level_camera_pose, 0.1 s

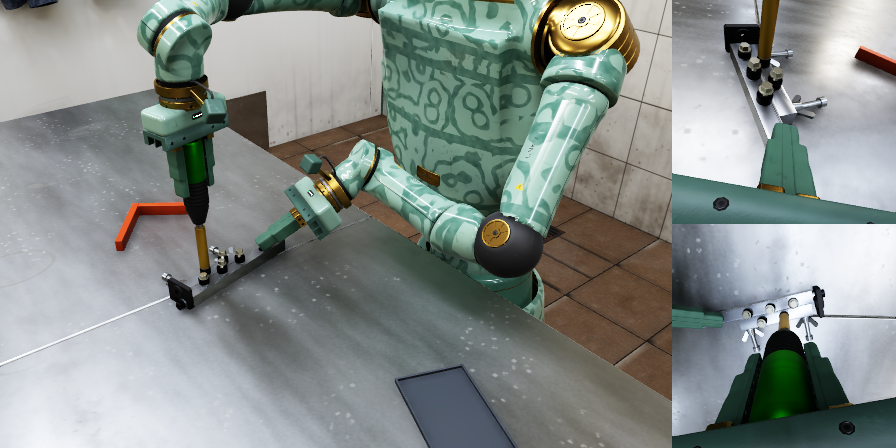R -202 432 840, 1 100 0, -62 1 -78, 36. L -117 579 915, -81 48 -33, -38 0 93, 0. Base. Camera 613, 0 51 86, 100 0 0
R449608460501600500438501422036 L471645479419548467462500593000 B500500500

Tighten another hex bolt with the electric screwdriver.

R449609460501600500438500421026 L471647479420550467462500593000
